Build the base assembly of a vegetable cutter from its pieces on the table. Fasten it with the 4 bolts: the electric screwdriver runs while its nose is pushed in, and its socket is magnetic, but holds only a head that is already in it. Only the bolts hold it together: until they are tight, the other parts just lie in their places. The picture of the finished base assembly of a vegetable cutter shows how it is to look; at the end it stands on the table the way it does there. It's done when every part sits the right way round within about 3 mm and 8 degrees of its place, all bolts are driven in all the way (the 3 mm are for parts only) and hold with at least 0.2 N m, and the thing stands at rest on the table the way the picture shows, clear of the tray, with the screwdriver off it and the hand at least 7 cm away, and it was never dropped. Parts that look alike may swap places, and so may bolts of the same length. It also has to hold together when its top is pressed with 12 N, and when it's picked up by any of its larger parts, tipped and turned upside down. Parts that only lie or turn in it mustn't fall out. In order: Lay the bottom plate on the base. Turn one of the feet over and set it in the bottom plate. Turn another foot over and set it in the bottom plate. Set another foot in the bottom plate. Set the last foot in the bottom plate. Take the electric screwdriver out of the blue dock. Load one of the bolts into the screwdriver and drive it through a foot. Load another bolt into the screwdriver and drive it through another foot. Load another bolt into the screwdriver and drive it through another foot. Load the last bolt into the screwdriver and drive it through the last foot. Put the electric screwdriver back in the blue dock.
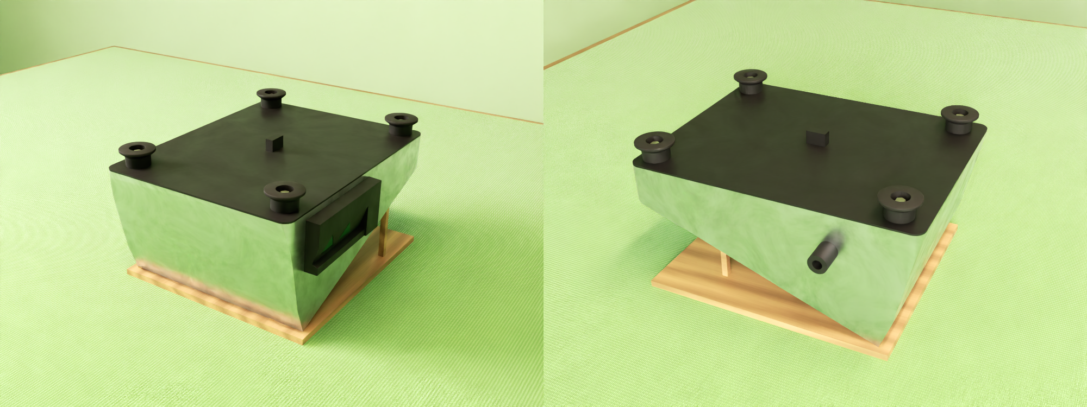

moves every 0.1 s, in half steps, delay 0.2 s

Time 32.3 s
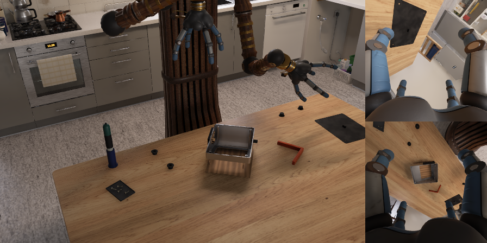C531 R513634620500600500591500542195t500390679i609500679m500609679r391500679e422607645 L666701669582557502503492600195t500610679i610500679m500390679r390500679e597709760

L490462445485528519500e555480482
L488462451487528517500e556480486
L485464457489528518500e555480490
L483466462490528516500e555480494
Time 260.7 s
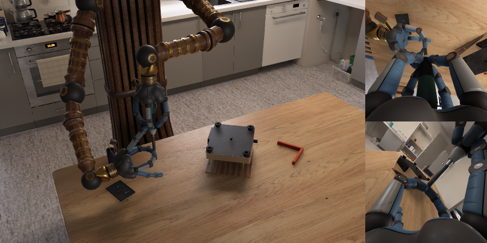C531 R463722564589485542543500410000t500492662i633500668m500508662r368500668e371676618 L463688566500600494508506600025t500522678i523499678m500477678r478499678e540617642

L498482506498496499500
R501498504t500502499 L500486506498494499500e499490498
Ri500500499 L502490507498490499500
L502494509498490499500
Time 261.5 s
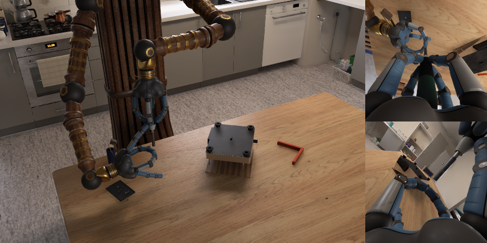C531 R463722564590485542543500409000t500492662i635500666m500508663r364500666e371676618 L462684567501600492500508600025t500522678i523499678m500477678r478499678e541615642

L504494509496490499500
L504494509496490499500
L503494511496490499500
L504494509497488497500i466496477
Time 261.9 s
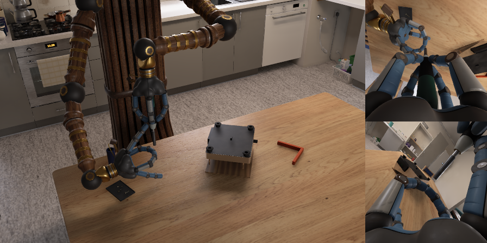C531 R463722564590485542543500409000t500492662i637500665m500508663r363500665e371676618 L463683568503599490491511599025t500522678i523500678m500477678r478499678e542615643

L504494509499488498500
L502494509498490499500
L502494509498492499500m499537474
L502494507498494499500e501494498
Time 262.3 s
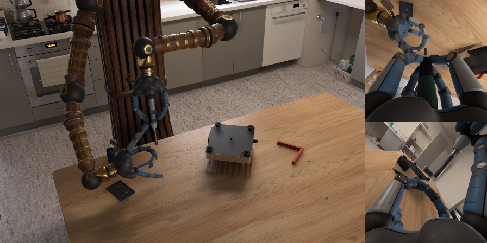C531 R463722564590485542543500409000t500492662i636500665m500508663r363500665e371676618 L464683570505599488483513598025t500522678i523499678m500477678r478499678e542616643

Re507492489
L501496504
hold
hold
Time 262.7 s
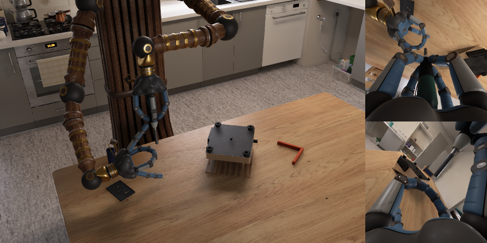C531 R463722564589485542543500410000t500492662i636500665m500508663r363500665e370676618 L464683570506599487479514597025t500522678i523499678m500477678r478499678e543615643

hold
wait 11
Rm499499500
hold
hold
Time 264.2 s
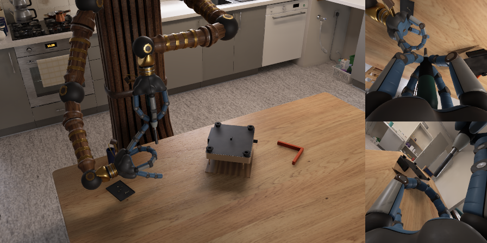C531 R463722564590485542543500409000t500492662i636500665m500508663r363500665e370675617 L464683571506599487479514597025t500522678i523499678m500477678r478499678e543615643

Rm500498499
Rt500501499
Rm500498498
hold
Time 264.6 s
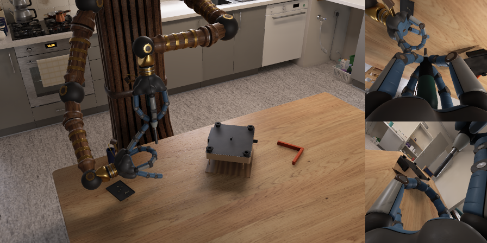C531 R463722564590485542543500409000t500492662i636500665m500508664r363500665e370675617 L464683571506599487479514597025t500522678i523499678m500477678r478499678e543615643

hold
hold
hold
hold
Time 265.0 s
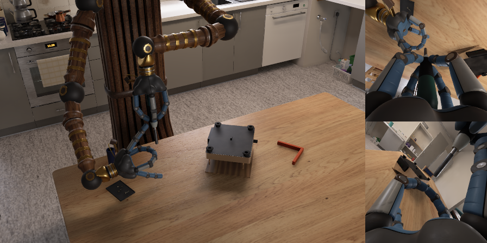C531 R463722564590485542543500409000t500492662i636500665m500508663r363500665e370675617 L464683571506599487479514597025t500522678i523499678m500477678r478499678e543615643

hold
hold
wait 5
L501498502
L500502500502504501500
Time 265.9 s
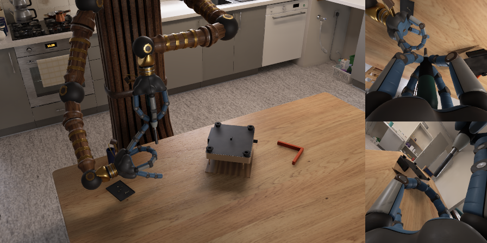C531 R463722564590485542543500409000t500492662i636500665m500508663r363500665e370675617 L464683571506599487479514597025t500522678i523499678m500477678r478499678e543615643

L497506497501508502500
L495510495503508503500
L497510495504508501500
L497508497504508501500
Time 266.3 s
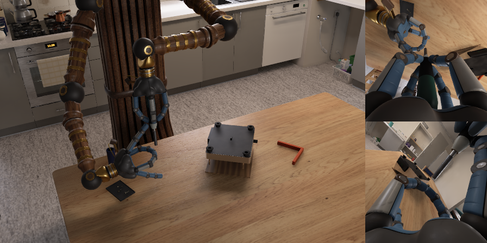C531 R463722564590485542543500409000t500492662i636500665m500508663r363500665e370675617 L463684570504599488482513598025t500522678i523499678m500477678r478499678e543616643

L497508497501506502500
L498506499i466497477
Rm501498498 L501506502500502500500
hold
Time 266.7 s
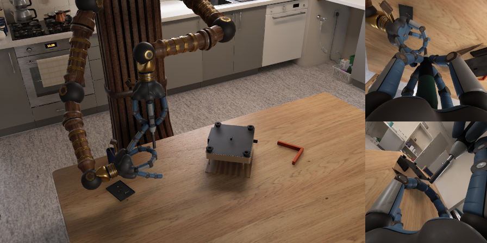C531 R463722564590485542543500409000t500492662i636500665m500508663r363500665e370675617 L462687568503599490487510599025t500522678i523499678m500477678r478499678e541617642

L501500504
L501500502
Rm500498499 L501500502
L501498502
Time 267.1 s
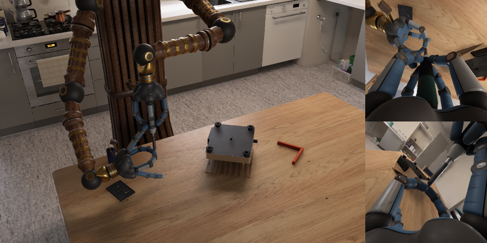C531 R463722564590485542543500409000t500492662i636500665m500508663r363500665e370675617 L462689568503600491488510599025t500522678i523500678m500477678r478499678e540618643

L501498502502502501500
L504498501504512501500
L504498499504524501500
L507498498503528503500
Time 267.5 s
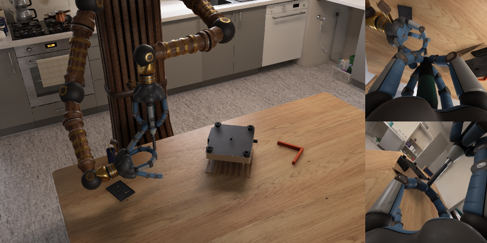C531 R463722564590485542543500409000t500492662i636500665m500508663r363500665e370675617 L463689568502600492490509599025t500522678i523500678m500477678r478499678e540618642

L507498498503528503500e499494498
L507498498505528503500
L507498498505528503500
L505498497503528503500
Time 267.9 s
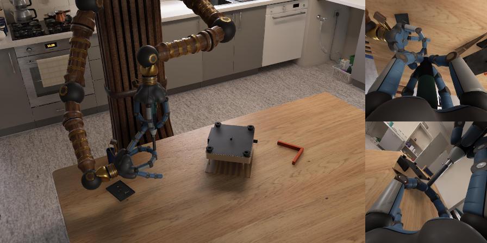C531 R463723564590485542542500409000t500492662i636500665m500508663r363500665e370675617 L463689567499600494508506599025t500522678i523499678m500477678r478499678e541617643

L505498497503528503500
L503498497505528503500
L503498497505528503500e486492492
L503498497504528501500
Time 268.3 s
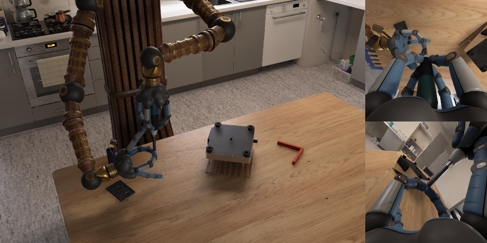C531 R463723564590485542542500409000t500492662i636500665m500508663r363500665e370675617 L465689565496600498532503595025t500522678i523499678m500477678r478499678e540617642

R501494504 L501498496503528503500
L503500497503528503500
L503500497503528503500
L503500497503526503500
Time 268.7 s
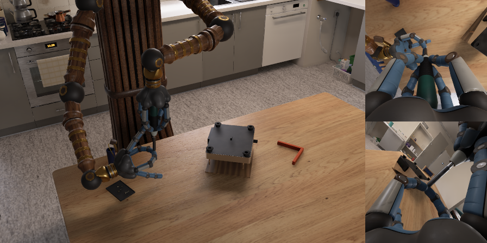C531 R463722564590485542542500409000t500491662i636500665m500507663r363500665e370675617 L465689564494600503552501585025t500522678i523499678m500477678r478500678e538616641

L501500496503526503500
L502500494503528503500
L501500496503522503500e476492489
L499498504500498500500
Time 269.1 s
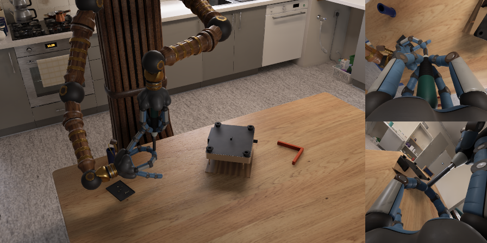C531 R463723564590485542542500409000t500491662i636500665m500507663r363500665e370675617 L465690562493600507569500573025t500522678i523499678m500477678r478500678e536615640

L499498512496476499500
L498498514494468498500
L498496514494466498500
L498498514494466498500
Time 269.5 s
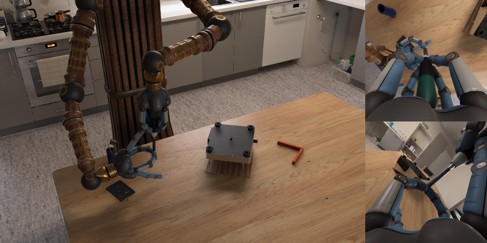C531 R463723564590485542542500409000t500491662i636500665m500507663r363500665e371675617 L465690562493600506565500576025t500522678i523499678m500477678r478500678e535615640

L499498512494466498500e509502505
Re508498494 L499498510496466499500
L497496512496468499500
L496498514494468498500
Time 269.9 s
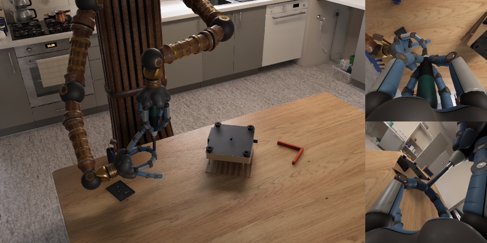C531 R463722564590485542543500409000t500491662i636500665m500508663r363500665e371674617 L465690564495600501546502589025t500522678i523499678m499477678r478500678e539616642

L494498513494466498500
L495498511494466498500e500502500
L495498509494468498500
L495498511496468499500
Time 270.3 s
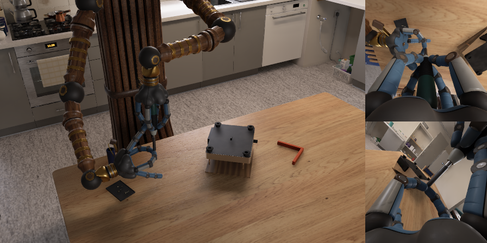C531 R463722564590485542543500410000t500491662i636500665m500508663r363500665e370675617 L464690566498600496518505598025t500522678i523499678m499477678r478500678e540617642

L495498509496470499500
L498498508496482499500
hold
L501498504499500502500
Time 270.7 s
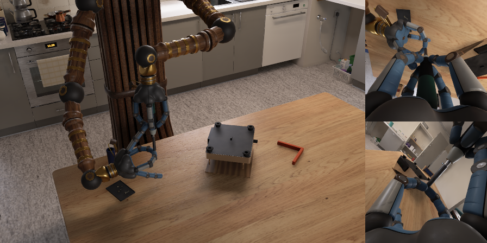C531 R463722564590485542543500410000t500491662i636500665m500508663r363500665e370675617 L463690567501600492495508600025t500522678i523499678m499477678r478500678e540618643

hold
hold
hold
L499490504
L497484503
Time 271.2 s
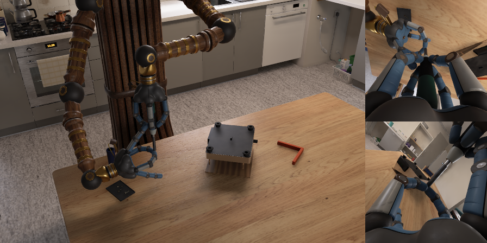C531 R463722564590485542543500409000t500491662i636500665m500508663r363500665e370675617 L463690568501600492494508599025t500522678i523499678m500477678r478500678e541618643

L496478501
L496476501e493484494
L499476502
Rm499499500 L501478504498496499500
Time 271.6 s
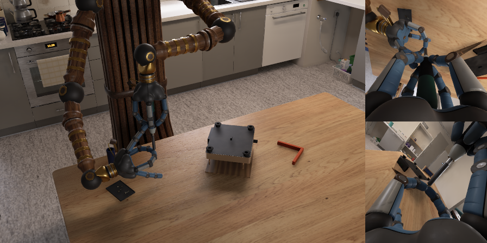C531 R463722564590485542543500409000t500491663i636500665m501508663r363500665e370675617 L462688568501600492494508599025t500522678i523499678m499477678r478500678e540617642

L504486507498494499500
R501498504t500501500m500498499 L506490510496492499500
L507492512496490499500
L508494510496490499500
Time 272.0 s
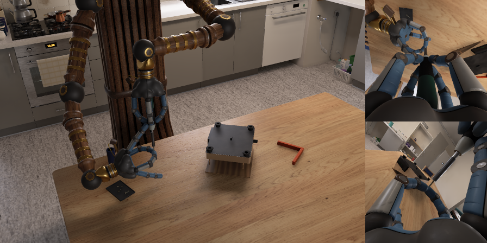C531 R463722564590485542543500410000t500492662i636500665m500507663r363500665e371675617 L462684568502600491492509599025t500522678i523499678m500477678r478500678e540615642

L506494510496490499500
L503494511496490499500
L503494511498492499500
L506494510499492498500
